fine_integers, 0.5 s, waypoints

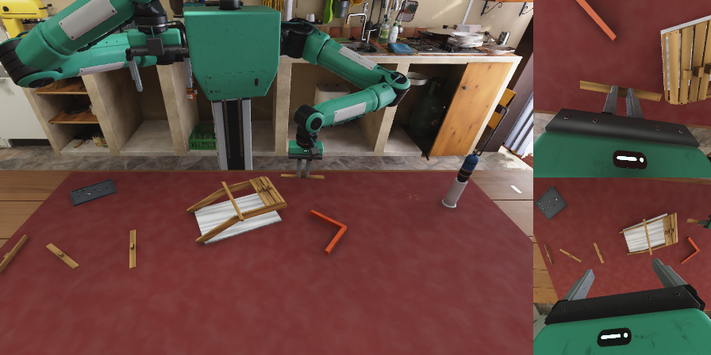R 444 -232 464, 0 0 -100, 0 100 0, 110. L 447 167 118, 1 0 -100, -29 -96 0, 17. Base. Camera 1194 -165 700, -77 21 -60, 25 97 1
44402,-23246,46398,23,-31369,18,11000,44677,16731,11810,31075,-4561,97,1654,0,0,0

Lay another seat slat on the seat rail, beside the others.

44362,-23291,46341,23,-31373,23,11000,46216,6056,13336,27976,-14236,146,754,1,-4,4
